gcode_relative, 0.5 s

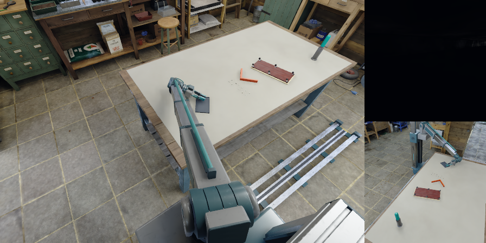R 686 -470 19, -70 -63 -34, 67 -74 0, 10. Base. Camera 18 130 902, 51 -33 -79, -54 -84 0

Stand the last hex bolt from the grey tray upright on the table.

G91 G1 X0.0 Y0.0 Z0.0 A0.0 B0.0 C0.0 S0.2
